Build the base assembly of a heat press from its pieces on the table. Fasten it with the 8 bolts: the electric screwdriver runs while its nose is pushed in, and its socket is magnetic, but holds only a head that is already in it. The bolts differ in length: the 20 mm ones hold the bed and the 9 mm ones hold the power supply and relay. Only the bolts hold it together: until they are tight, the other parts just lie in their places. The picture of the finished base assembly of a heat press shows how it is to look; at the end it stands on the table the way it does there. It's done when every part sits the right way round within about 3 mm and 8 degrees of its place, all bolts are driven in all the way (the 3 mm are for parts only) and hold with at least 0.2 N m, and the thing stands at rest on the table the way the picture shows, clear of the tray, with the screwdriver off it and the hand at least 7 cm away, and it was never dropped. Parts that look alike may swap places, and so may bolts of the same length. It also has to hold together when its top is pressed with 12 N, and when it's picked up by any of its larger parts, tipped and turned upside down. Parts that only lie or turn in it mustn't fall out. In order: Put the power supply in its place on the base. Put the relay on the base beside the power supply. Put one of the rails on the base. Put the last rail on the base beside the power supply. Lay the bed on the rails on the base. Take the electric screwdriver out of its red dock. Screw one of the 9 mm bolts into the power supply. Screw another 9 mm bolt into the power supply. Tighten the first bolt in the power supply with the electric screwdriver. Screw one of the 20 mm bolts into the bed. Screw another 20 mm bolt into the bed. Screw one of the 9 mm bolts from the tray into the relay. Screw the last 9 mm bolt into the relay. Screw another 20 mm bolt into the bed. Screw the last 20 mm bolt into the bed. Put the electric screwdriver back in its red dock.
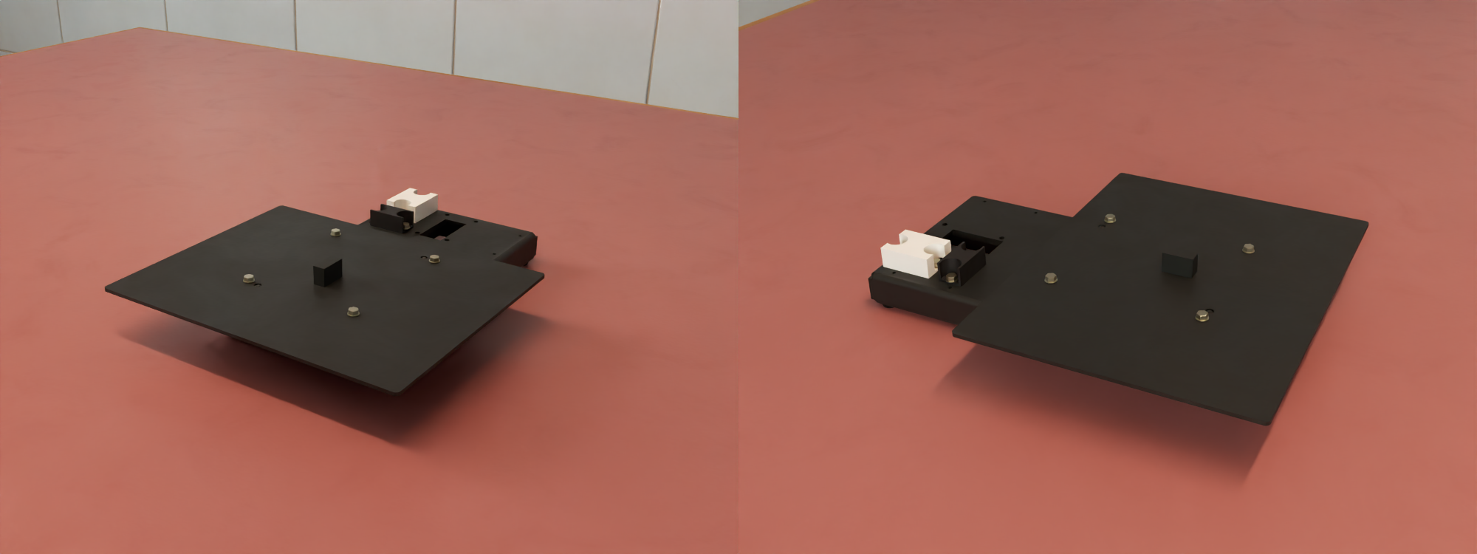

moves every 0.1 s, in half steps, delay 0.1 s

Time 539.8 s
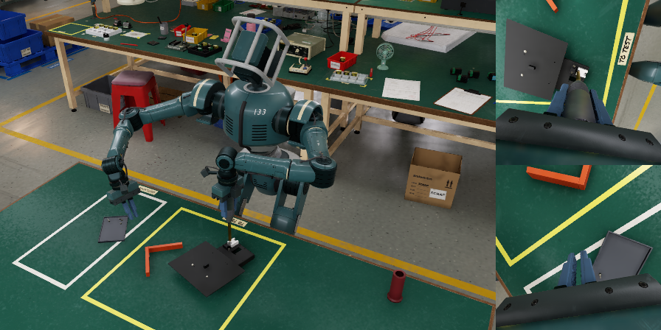C532 R385790617518597487422506438009e378727699 L481760584500600501563499578037e555710572

R450534522521506526500
R471528512512504515500 L500502500
R488518504506502509500
R497510501502500504500
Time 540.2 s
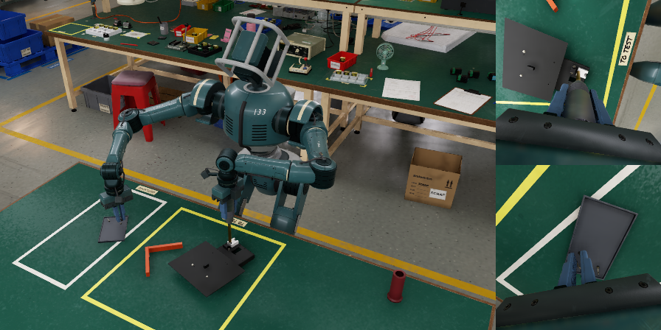C532 R375796621501600499418500442009e379728696 L481761584500600501563500578037e555710572

hold
hold
hold
hold
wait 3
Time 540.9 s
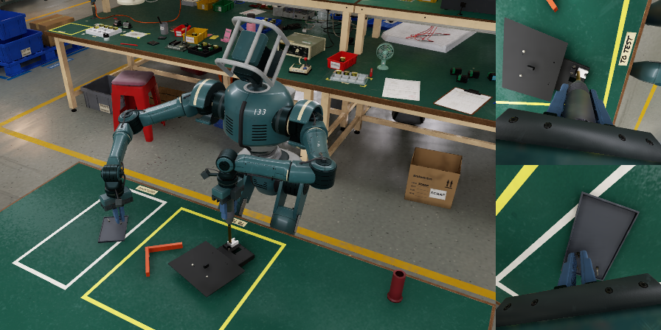C532 R375797621500600500419500442009e379728695 L481761584500600501563500578037e555710572

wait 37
R500502500
R500506500
R499508502500502500500
R499510502
R499510502
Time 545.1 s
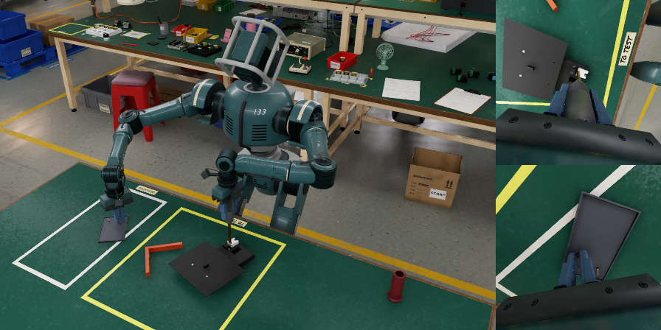C532 R375798621500600500418500443009e379729695 L481761584500600501563500578037e555710572

R500510500
R500508500
R500506500
R500504500
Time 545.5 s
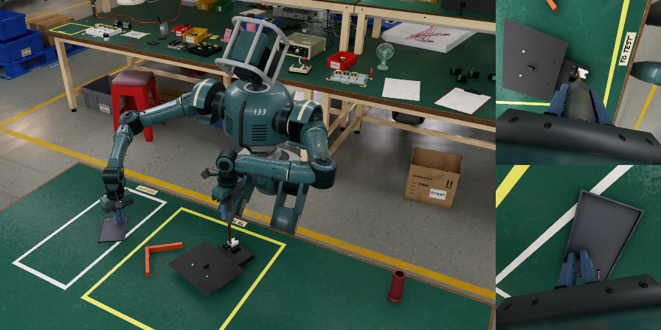C532 R374800621500600500418500443009e379729695 L481761584500600501563500578037e555710572

hold
R500502500
R500504500
hold
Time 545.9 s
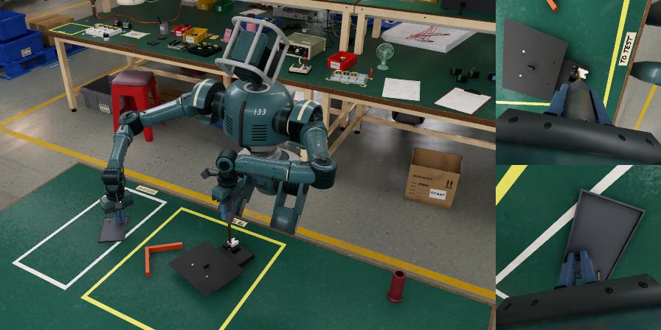C532 R374800621500600500418499443009e379729695 L481761584500600501563500578037e555710572

R500500500
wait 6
R500500500500500500491
hold
hold
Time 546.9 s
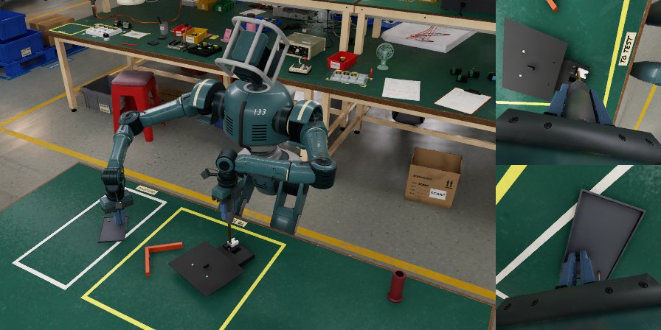C532 R374800621500600500418500443006e379729695 L481761584500600501563500578037e555710572

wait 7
R500498500
R500496500
R497494501
R493492500
R489494498
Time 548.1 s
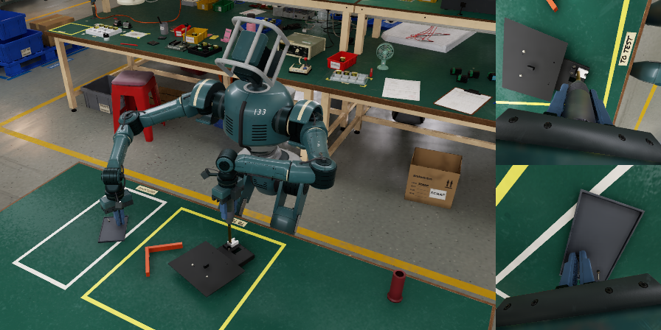C532 R374800621500600500418500443006e379729695 L481761584500600501563500578037e555710572

R491498496
R492504497
R494506498
R496506499
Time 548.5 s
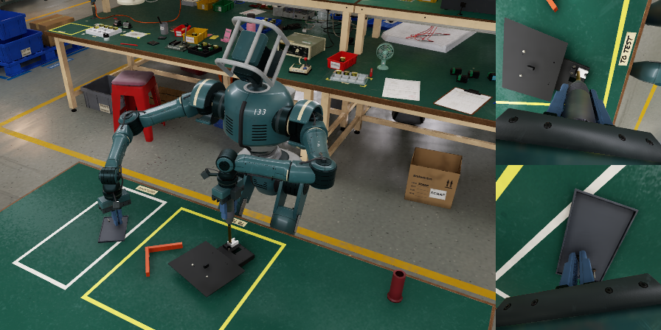C532 R372800621500600500418500443006e379729694 L481761584500600501563500578037e555710572

R498504499500500500514
R500504500500500500505
R500502500
R499500502
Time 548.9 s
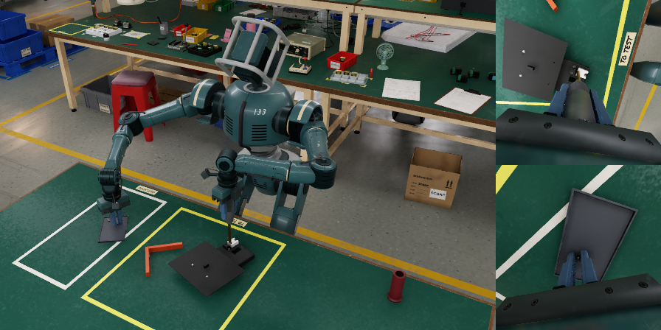C532 R372800620500600500418500443011e380730694 L481761584500600501563500578037e555710572

hold
hold
R498500503
R496498507
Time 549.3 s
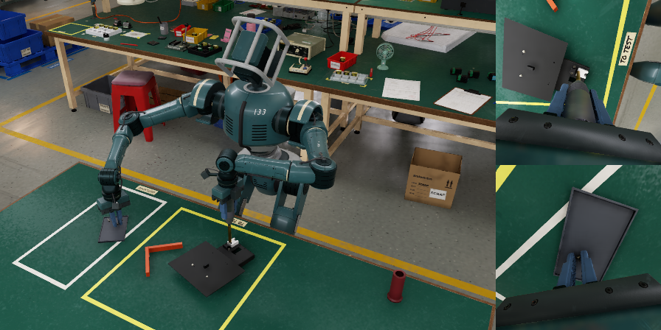C532 R371800621500600500418500443011e380729694 L481761584500600501563500578037e555710572

R495498508
R495498508
R495500508
R496500507
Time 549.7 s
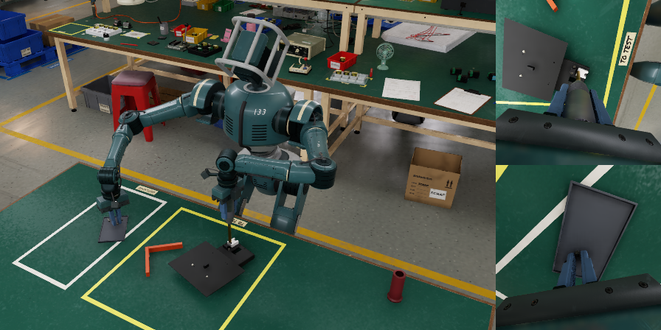C532 R370800623500600500418500443011e379729696 L481761584500600501563500578037e555710572

hold
R499500502
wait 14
R502500501500500500503
hold
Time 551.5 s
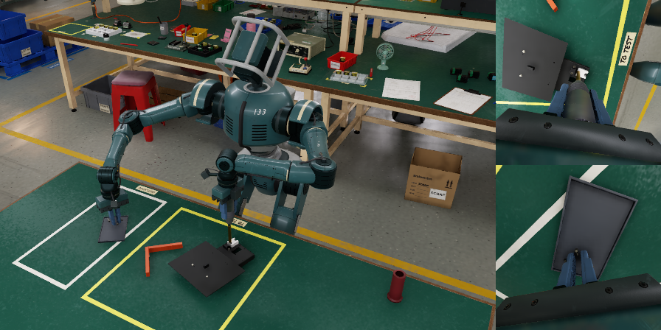C532 R370800623500600500418500443011e379729696 L481761584500600501563500578037e555710572

R500502500500500500496
R500502500500498500486
R500500500
R500500500500500500500
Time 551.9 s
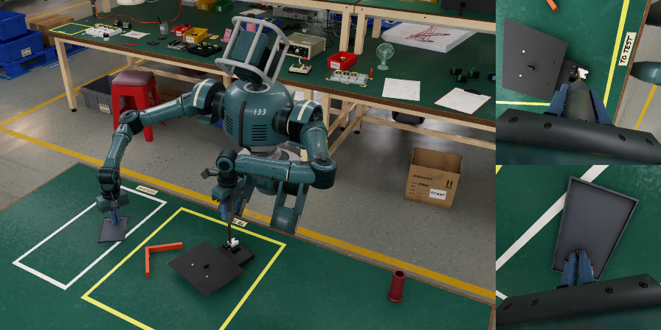C532 R370800623500600500419500442002e379729696 L481761584500600501563500578037e555710572

hold
R500500500
hold
hold
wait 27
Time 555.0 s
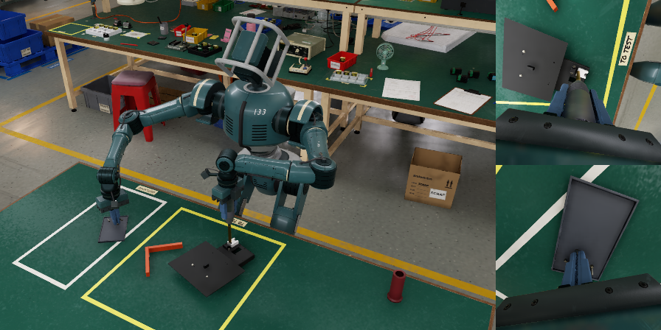C532 R370800623500600500418500442001e379729696 L481761584500600501563500578037e555710572

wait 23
L499500497
L499502497
L500504500
hold
L500502500
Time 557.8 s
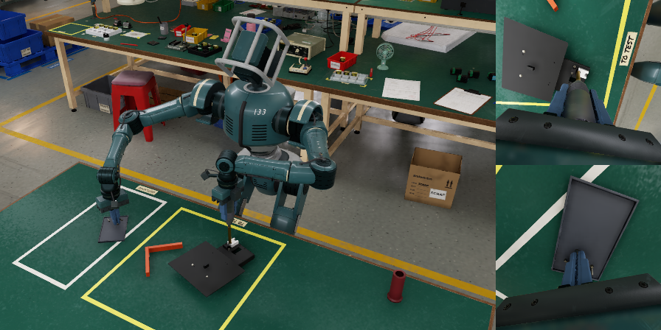C532 R370800623500600500418500442001e379729696 L481762584500600501563500578037e555711572

L500504500
L500504500
L500504500
L500498500
hold
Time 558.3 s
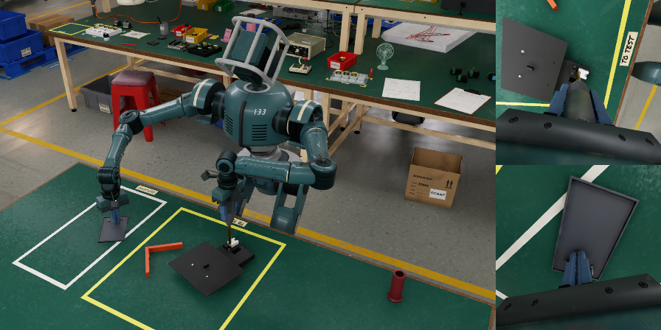C532 R370800623500600500418500442001e379729696 L481762584500600501563499578037e555711572

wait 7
L501498503
hold
L501500503
L499500502
